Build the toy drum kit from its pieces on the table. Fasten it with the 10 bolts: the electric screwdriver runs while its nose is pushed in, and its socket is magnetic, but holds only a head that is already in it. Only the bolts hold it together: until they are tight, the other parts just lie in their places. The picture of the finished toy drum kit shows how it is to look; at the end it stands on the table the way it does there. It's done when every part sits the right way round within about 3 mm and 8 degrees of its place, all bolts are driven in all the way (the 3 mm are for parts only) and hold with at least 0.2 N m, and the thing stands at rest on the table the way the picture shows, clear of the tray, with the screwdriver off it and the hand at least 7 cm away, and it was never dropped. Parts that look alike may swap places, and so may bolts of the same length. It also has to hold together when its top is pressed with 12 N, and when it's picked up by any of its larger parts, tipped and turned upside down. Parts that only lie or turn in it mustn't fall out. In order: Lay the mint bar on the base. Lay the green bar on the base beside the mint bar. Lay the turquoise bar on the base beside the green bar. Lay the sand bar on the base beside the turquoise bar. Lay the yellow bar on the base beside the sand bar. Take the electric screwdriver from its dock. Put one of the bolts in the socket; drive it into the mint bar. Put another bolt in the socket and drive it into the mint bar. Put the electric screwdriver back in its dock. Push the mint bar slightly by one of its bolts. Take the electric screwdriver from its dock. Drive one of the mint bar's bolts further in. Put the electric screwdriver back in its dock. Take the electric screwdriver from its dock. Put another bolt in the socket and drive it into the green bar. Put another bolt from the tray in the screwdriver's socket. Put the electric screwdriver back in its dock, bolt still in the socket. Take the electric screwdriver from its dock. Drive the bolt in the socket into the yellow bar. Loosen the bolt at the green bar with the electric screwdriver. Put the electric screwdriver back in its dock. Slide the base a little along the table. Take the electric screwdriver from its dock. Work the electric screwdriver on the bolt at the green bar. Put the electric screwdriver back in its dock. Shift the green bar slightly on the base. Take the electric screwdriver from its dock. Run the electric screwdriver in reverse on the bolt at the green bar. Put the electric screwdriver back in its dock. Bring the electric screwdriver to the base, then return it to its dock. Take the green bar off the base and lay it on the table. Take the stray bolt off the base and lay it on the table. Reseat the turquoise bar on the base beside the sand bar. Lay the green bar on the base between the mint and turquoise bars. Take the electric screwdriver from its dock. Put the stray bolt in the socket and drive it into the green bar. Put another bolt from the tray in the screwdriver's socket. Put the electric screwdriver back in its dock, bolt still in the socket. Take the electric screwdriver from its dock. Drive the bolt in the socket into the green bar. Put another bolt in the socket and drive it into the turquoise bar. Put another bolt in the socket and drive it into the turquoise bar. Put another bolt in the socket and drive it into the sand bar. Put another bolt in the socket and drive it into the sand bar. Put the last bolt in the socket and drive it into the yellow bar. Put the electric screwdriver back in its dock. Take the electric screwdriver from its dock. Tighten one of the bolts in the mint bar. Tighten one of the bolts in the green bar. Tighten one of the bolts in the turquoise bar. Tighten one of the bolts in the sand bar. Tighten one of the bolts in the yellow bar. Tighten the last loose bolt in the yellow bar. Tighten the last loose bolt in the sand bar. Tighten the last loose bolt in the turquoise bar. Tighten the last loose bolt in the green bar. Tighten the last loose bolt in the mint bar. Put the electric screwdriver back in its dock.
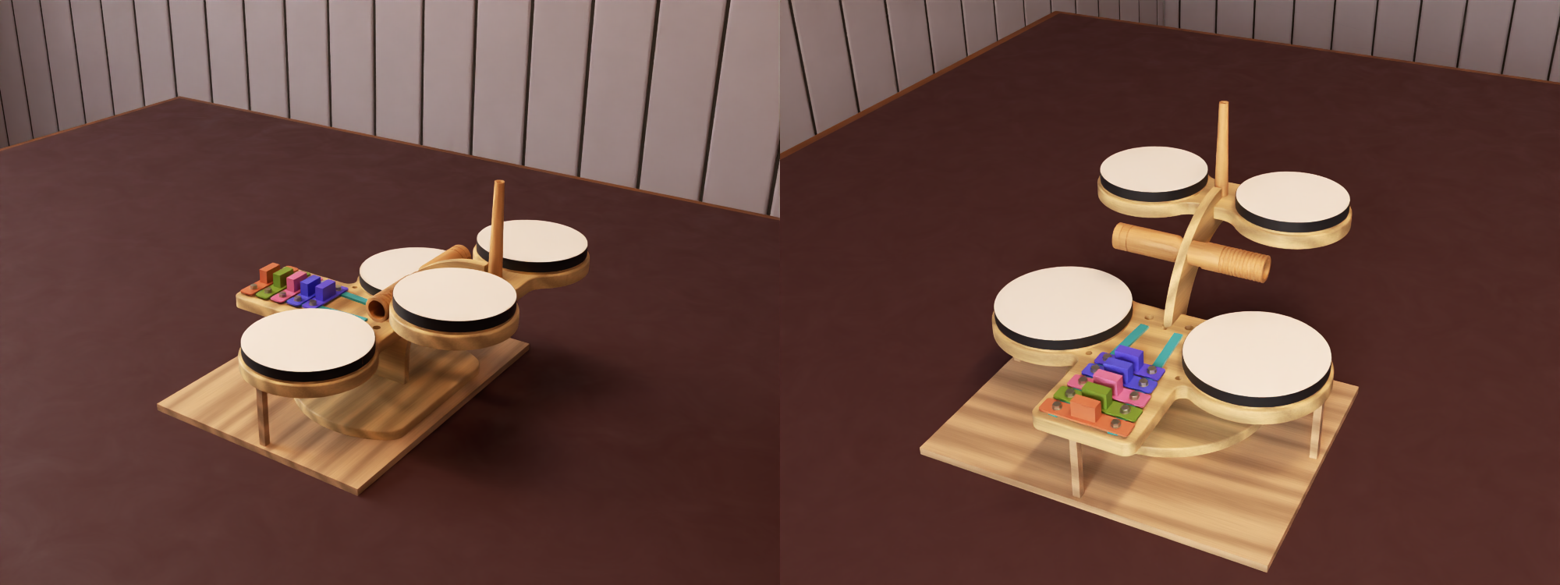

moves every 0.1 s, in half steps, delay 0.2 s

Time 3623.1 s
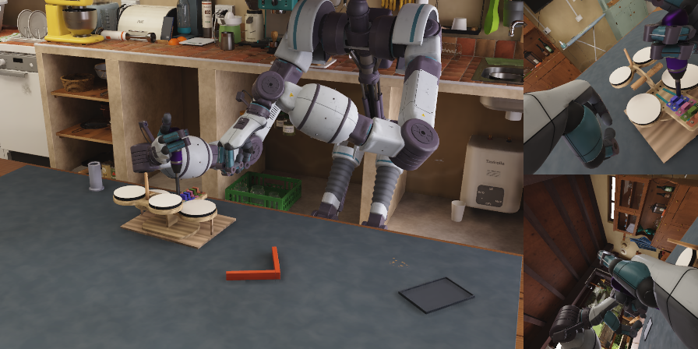C521 R454628660592462492485483403000t589615598i531547596m507538576e482678773 L481652639500600500562500579000t524456634i527428635m509446593e606638662

R506484511
R508484517
R507486519
R503492512
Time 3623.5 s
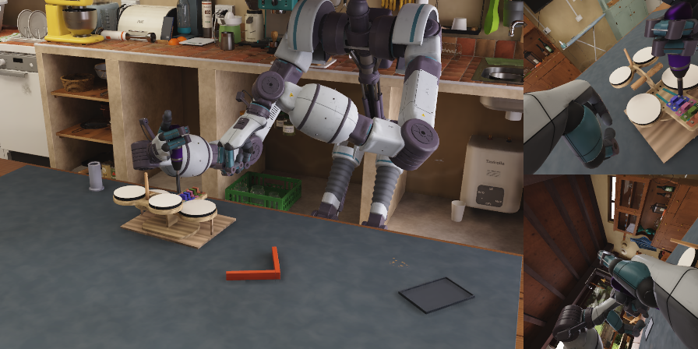C521 R455626662592462492485483403000t589615598i531547596m507538576e482678775 L481652639500600500562500579000t524456634i527428635m509446593e606638662

R502496505
Re495498506
hold
hold
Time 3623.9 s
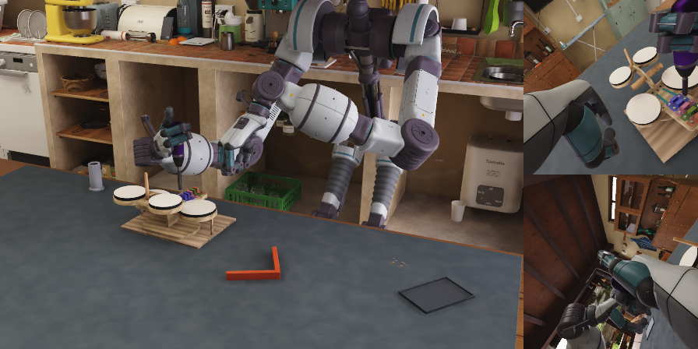C521 R455625664592462492484483403000t589615598i531547596m507538576e482679777 L481652639500600500562500579000t524456634i527428635m509446593e606638662

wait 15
R502502501
R502506501
R502510501
R502514501
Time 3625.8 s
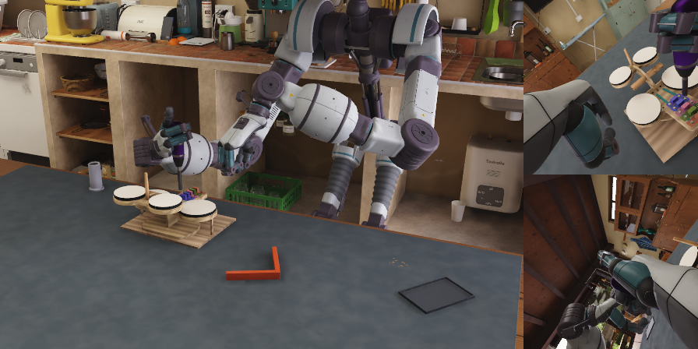C521 R455625664592462492485483403000t589615598i531547596m507538576e482679777 L481652639500600500562500579000t524456634i527428635m509446593e606638662

R502512501
R502508501
R502506501501500503500
R503510499
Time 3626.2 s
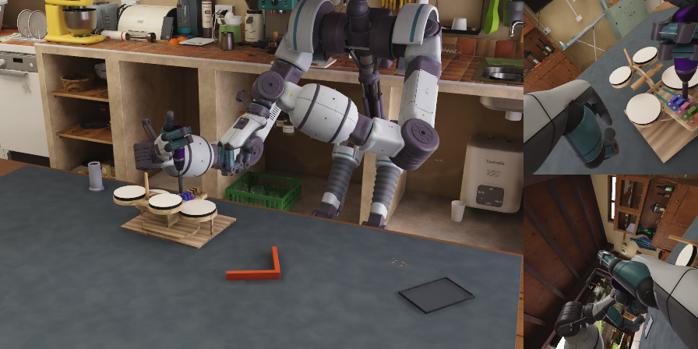C521 R455628664592462492485483403000t589615598i531547596m507538576e483680777 L481652639500600500562500579000t524456634i527428635m509446593e606638662

R501514498
R501516498
R500516500
R498514499
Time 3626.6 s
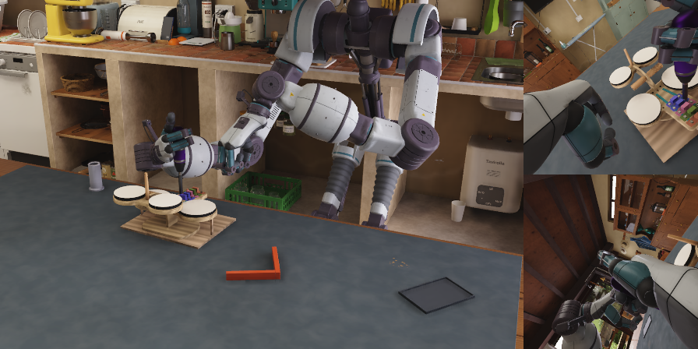C521 R456629664593463492485483403000t589615598i531547596m507538577e482680777 L481652640500600500562500579000t524456634i527428635m509446593e606638662

hold
hold
R493510501
hold
